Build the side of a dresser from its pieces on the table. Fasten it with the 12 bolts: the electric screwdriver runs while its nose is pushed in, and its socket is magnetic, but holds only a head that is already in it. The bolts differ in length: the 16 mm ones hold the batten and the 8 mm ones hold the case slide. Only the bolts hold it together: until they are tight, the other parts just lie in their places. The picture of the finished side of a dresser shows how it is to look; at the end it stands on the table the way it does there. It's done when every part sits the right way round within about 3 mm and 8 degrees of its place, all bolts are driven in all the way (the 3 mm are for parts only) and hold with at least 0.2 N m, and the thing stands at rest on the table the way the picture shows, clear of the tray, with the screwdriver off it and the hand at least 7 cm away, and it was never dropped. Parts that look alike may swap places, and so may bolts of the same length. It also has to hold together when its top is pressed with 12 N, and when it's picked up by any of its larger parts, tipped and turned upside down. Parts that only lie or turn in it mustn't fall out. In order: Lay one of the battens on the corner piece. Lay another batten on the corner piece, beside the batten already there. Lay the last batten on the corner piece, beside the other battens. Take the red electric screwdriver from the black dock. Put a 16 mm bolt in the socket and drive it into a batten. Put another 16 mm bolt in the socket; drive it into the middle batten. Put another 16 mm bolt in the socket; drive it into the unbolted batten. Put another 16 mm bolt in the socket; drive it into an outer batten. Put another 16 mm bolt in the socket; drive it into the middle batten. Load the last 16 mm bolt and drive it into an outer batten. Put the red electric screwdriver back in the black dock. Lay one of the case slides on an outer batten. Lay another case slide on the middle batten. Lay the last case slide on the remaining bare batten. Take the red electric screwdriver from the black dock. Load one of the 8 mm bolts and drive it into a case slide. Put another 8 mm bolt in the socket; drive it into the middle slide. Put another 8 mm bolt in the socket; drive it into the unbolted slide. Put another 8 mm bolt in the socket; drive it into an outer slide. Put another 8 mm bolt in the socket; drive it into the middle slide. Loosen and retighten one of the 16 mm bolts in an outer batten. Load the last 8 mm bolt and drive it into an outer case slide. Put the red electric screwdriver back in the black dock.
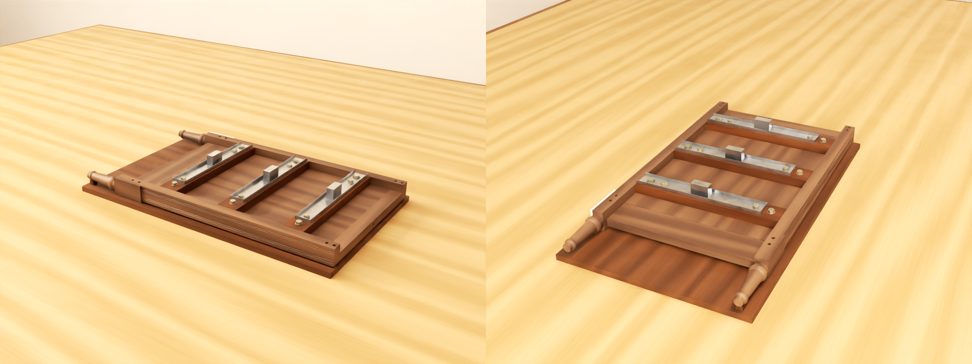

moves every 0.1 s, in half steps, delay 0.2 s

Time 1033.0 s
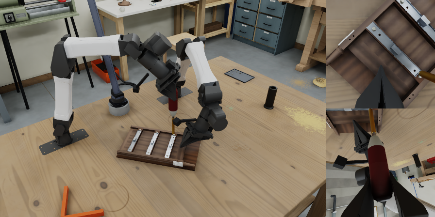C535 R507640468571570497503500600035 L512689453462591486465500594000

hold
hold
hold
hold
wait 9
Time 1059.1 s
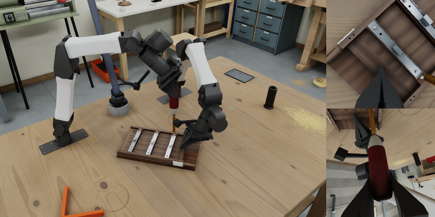C535 R508636467571571498502501600035 L512690453462591486464499593000

hold
hold
hold
hold
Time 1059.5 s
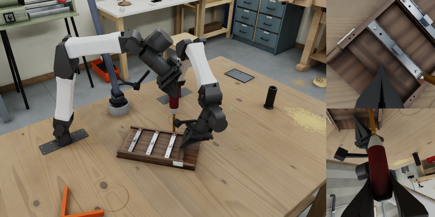C535 R508636467571571498502501600035 L512690453462591486464499593000

hold
hold
hold
hold
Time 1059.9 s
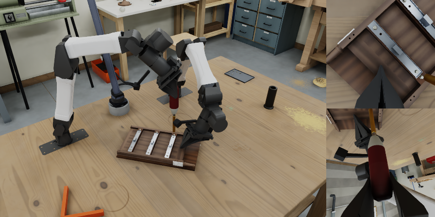C535 R508636467571571498502501600035 L512690453462591486464499593000

hold
hold
hold
hold
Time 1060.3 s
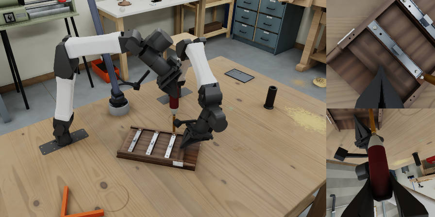C535 R508636467571571498502501600035 L512690453462591486464499593000

hold
hold
hold
hold
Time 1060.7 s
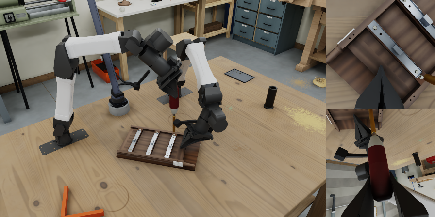C535 R508636467571571498502501600035 L512690453462591486464499593000

hold
hold
hold
hold
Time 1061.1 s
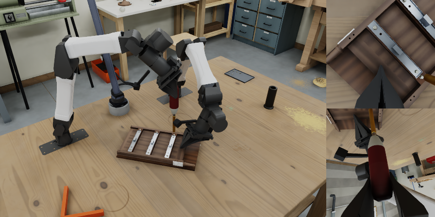C535 R508636467571571498502501600035 L512690453462591486464499593000

hold
hold
hold
hold
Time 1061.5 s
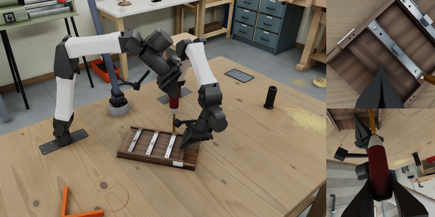C535 R508636467571571498502501600035 L512690453462591486464499593000

hold
hold
hold
hold
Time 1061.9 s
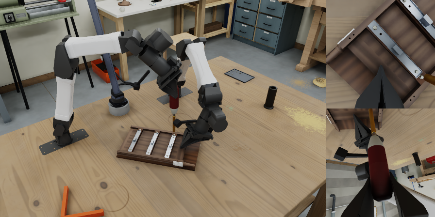C535 R508636467571571498502501600035 L512690453462591486464499593000

hold
hold
hold
hold
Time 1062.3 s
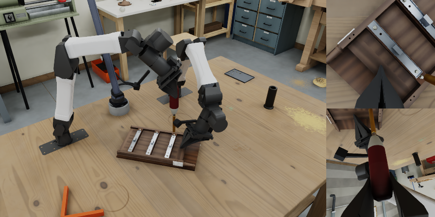C535 R508636467571571498502501600035 L512690453462591486464499593000

hold
hold
hold
hold
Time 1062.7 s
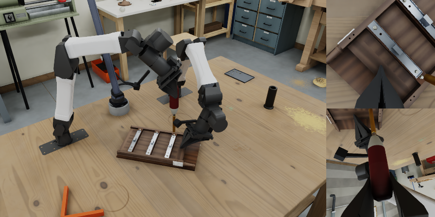C535 R508636467571571498502501600035 L512690453462591486464499593000

hold
hold
hold
hold
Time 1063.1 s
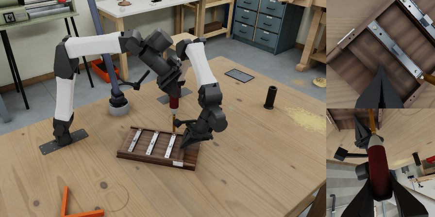C535 R508636467571571498502501600035 L512690453462591486464499593000

hold
hold
hold
hold
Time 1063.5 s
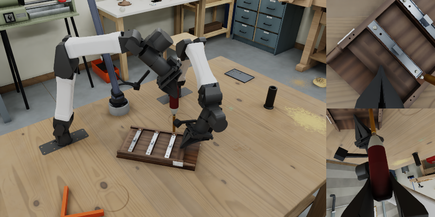C535 R508636467571571498502501600035 L512690453462591486464499593000

hold
hold
hold
hold
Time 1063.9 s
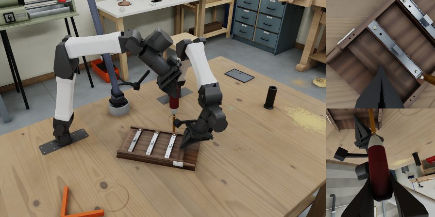C535 R508636467571571498502501600035 L512690453462591486464499593000

hold
hold
hold
hold
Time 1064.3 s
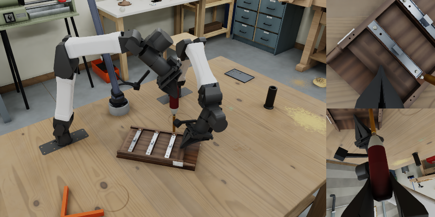C535 R508636467571571498502501600035 L512690453462591486464499593000

hold
hold
hold
hold
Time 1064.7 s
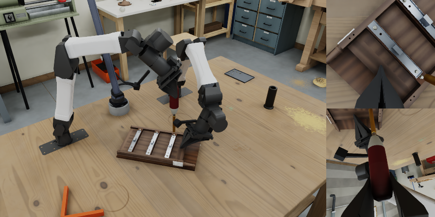C535 R508636467571571498502501600035 L512690453462591486464499593000

hold
hold
hold
hold
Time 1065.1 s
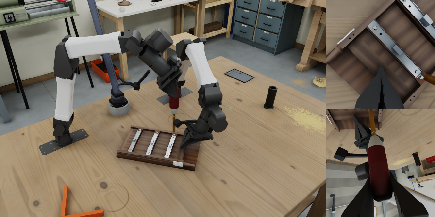C535 R508636467571571498502501600035 L512690453462591486464499593000

hold
hold
hold
hold
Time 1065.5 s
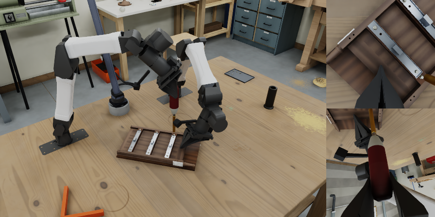C535 R508636467571571498502501600035 L512690453462591486464499593000

hold
hold
hold
hold
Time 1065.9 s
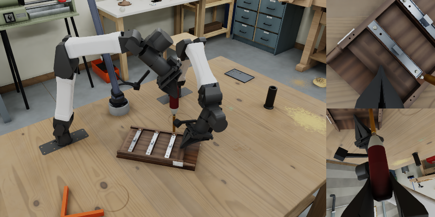C535 R508636467571571498502501600035 L512690453462591486464499593000

hold
hold
hold
hold
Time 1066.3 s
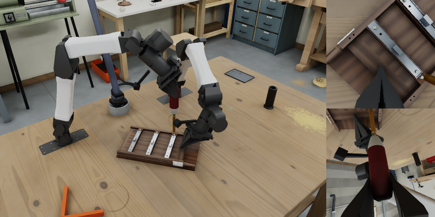C535 R508636467571571498502501600035 L512690453462591486464499593000

hold
hold
hold
hold
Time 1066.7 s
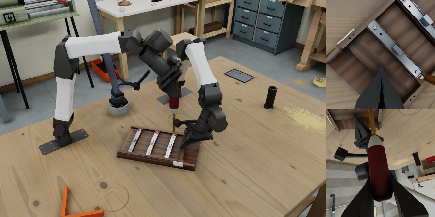C535 R508636467571571498502501600035 L512690453462591486464499593000

hold
R513482498501502490500 L503510503
R514478497503504489500 L503506503
R510468496505508486500 L503496503501500496500
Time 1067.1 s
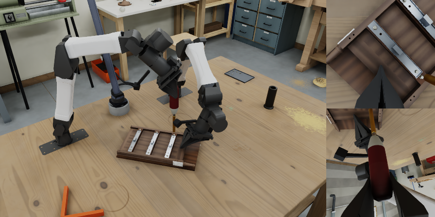C535 R508636467571571498502501600035 L512690453462591486464499593000

R506458491510514479500 L504480501500500497500
R498448487517524471500 L516464507
R491446483524532464500 L533458515497498497500
R484446482530538457500 L553460535497498494500
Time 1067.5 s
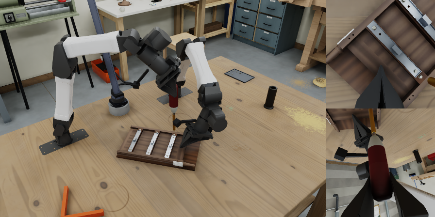C535 R507634467573568497507497600035 L512689453462592486464499593000

R476450482536542451500 L574468555497498494500
R469454481539542448500 L585480574497498494500
R466456481539538446500 L585488585496498493500
R466458484537532447500 L581492592497498492500
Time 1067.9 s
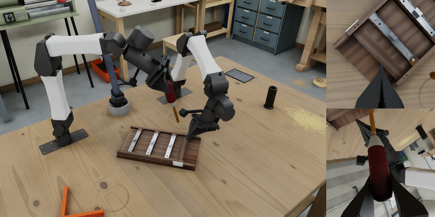C535 R501628464584554490527475593035 L520681458464592484464502593000

R469462486533526451500 L576492594498498493500
R474464489526520459500 L568492597500498494500
R484464493519514466500 L557494602499498496500
R494464497512508473500 L545496605499498496500
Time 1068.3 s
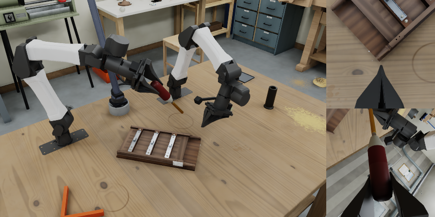C535 R492626461592534481536446576035 L537679475469593481462506592000

L536498607499498496500
R508464497501502482500 L528498603500500494500
R511462497 L526500600500500494500
L531502591498498493500
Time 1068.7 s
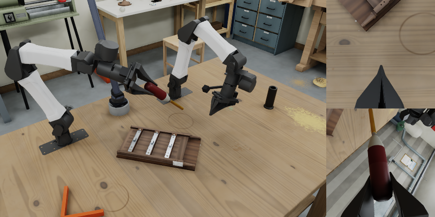C535 R489626460593528478535437569035 L547678494473594479460509591000

L542504583500496492500
L555504578500496489500
L569504578501496487500
L575502581503496486500
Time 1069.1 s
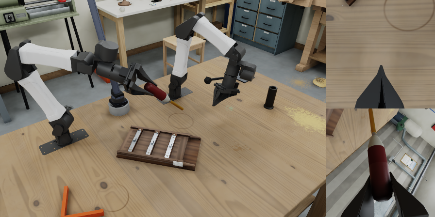C535 R489627460593528478535437569035 L553679511478595478459511591000

L573504582504496487500
L566504587504496487500
L561508592507496487500
L557506600507496487500
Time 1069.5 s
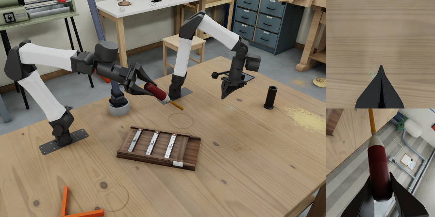C535 R489627460593528478535437569035 L566679527488597479457514589000

L551504605508494489500
L544502612510494490500
L537502620510496493500
L530502624511496494500
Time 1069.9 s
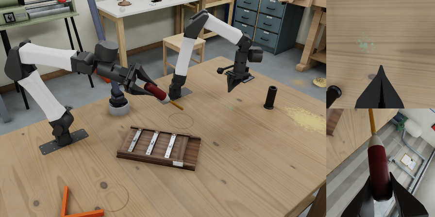C535 R489627460593528478535437569035 L577681545496598483455514588000

L526502623511496494500
L524500621510496496506
L529496617510496498500
L537496614508496500506
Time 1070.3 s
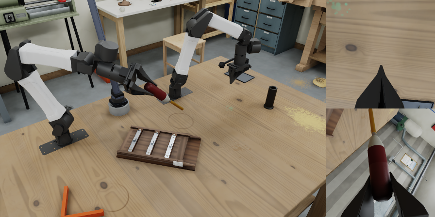C535 R489627460593528478535437569035 L584682568502599490453510588000

L544498610507496501500
L541504610506498503503
L530510613507498504500
L519516610507498504503
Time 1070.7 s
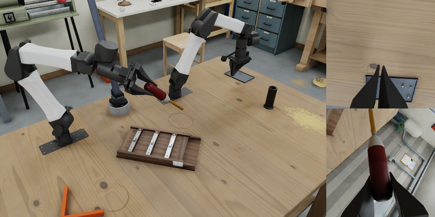C535 R489627460593528478535437569035 L591682590503600495451506587006

L511522603506498503500
L504526585503498503500
L500530561503498503500
L498528540
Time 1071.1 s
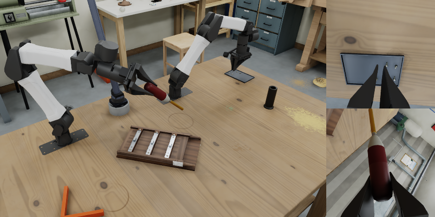C535 R489627460593528478535437569035 L596685610502600499450501586011

L497522520
L497514509
hold
hold
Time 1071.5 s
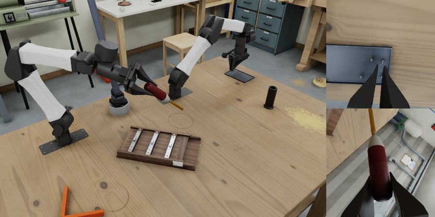C535 R489627460593528478535437569035 L595690619500600500449500586011

hold
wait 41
L501504501500500500497
L500506503500496500500
L499508504500492500500
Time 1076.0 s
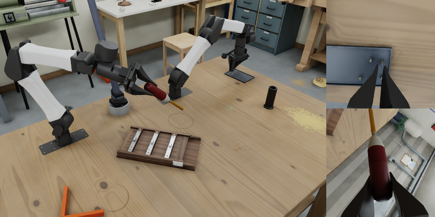C535 R488627460593528478535437569035 L595691619500600500449500586011

L499508504
L499508501
L500506500
L500504500500498500500
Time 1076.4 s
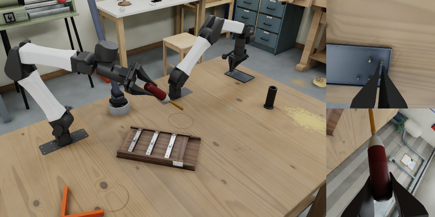C535 R488627460593528478535437569035 L595692619500600500446500584006

hold
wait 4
L500502500
L500504500
L503506500
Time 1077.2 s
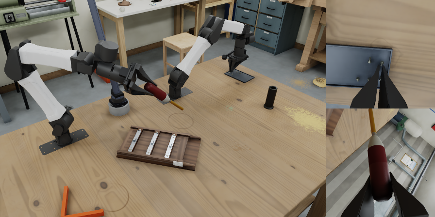C535 R488627460593528478535437569035 L595693619500600500446500584006

L503508500
L500508500
L500506500
L500506500
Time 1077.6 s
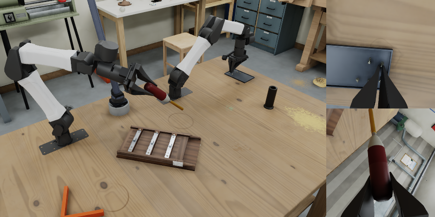C535 R488627460593528478535437569035 L595693619500600500446500584006

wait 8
L503508500
hold
hold
hold
hold
hold
hold
hold
L501506501
hold
L501506499
hold
hold
hold
hold
hold
L501506501500500500503
L501504501500500500503
L503504500500500500503
L503506500500500500503
L501504501500500500503
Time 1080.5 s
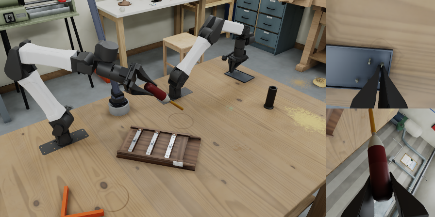C535 R488627460593528478535437569035 L595694619500600500446500584006

hold
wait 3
L501506501500500500503
L501506501500500500503
L500504503501500501495
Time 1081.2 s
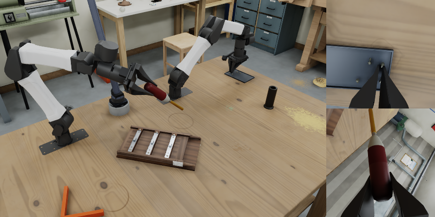C535 R488627460593528478535437569035 L595694619501600500446500584008

hold
hold
hold
hold
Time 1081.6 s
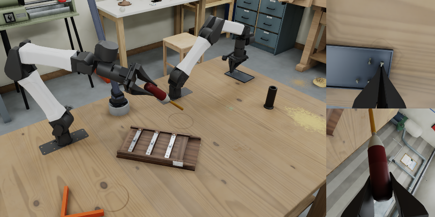C535 R488627460593528478535437569035 L595694619500600500446500584003

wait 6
L501506501500500500497
hold
hold
L500504500500500500507
hold
hold
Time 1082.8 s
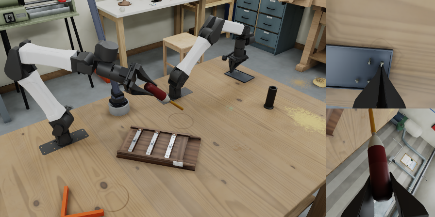C535 R488627460593528478535437569035 L595694619500600500446500584002

hold
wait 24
R514460500
R521464504503504483500 L501500501
R530470509505506486500 L503492497
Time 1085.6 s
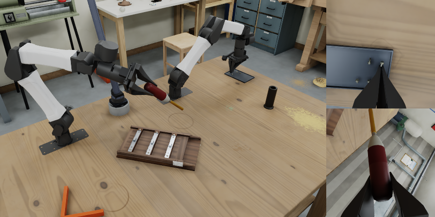C535 R488627460593528478535437569035 L595694619500600500446500584002

R546480519510508487500 L505474489
R560490530514512488500 L508462477500498497500
R567502543517514488500 L516456454497498494500
R566504547515514487500 L520458430494496492500
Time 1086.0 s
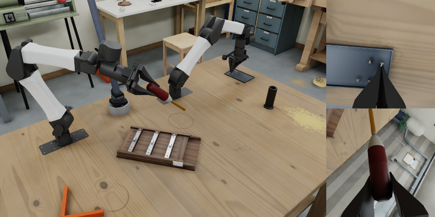C535 R492628461592530475538436567035 L596692619500600500445500584002

R553494540514512486500 L521464404491494489500
R539482529510508484500 L518468384490494487500
R527470515 L514470377489494489500
L509472375489494489500
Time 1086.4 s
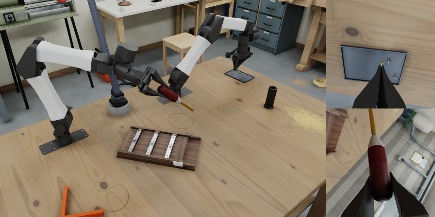C535 R500636470589535471545433559035 L599684607505600497444505582002

L501476378487494490500
L491480380484494490500
L481484381486494492500
L474486383484496493500
